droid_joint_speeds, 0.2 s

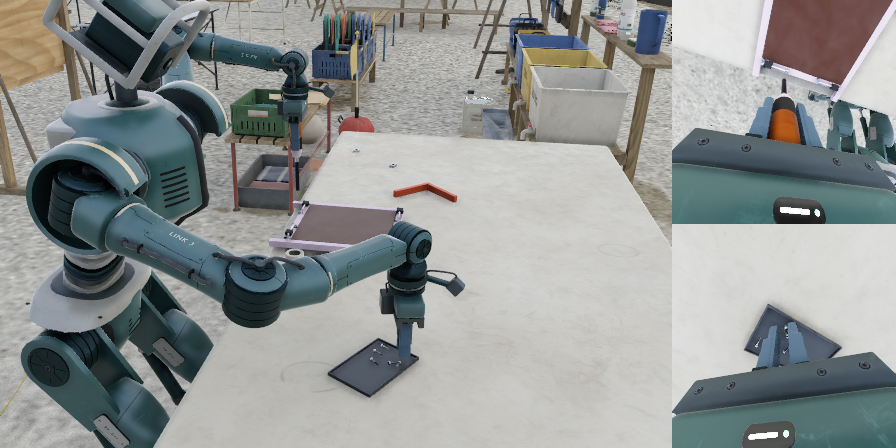R joints 73 18 -79 70 -107 89 -142, 547 -89 42, 0 0 -100, 21 -98 0, 13. L joints 50 126 -54 118 -69 81 1, 223 522 218, 0 0 -100, 6 -100 0, 30. Torso joints 330. Base. Camera 579 -1116 738, -14 90 -41, 99 16 1

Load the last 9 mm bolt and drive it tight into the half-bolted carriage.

[0.00, 0.00, 0.00, -0.01, 0.00, 0.00, -0.02, 0.89, 0.00, 0.00, 0.00, 0.00, 0.00, 0.00, 0.00, 1.00, 0.000, 0.000, 0.000, 0.00]
